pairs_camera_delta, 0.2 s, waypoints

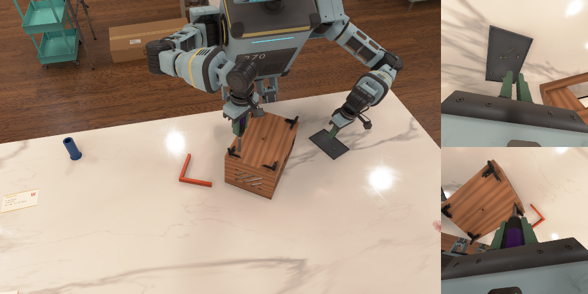R 63 -62 1062, 2 65 76, -70 56 -45, 29. L 460 -51 1358, -22 61 76, -78 36 -52, 10. Base. Camera 1082, -1 -65 -76

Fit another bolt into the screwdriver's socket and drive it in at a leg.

R: position x=+0 y=+0 z=+0 rotation rx=-0.1 ry=-0.2 rz=+0.9 grip=-29 | L: position x=+10 y=+10 z=+4 rotation rx=-4.3 ry=+18.2 rz=+12.2 | base forward=-1 left=+0 turn_left=+0.0
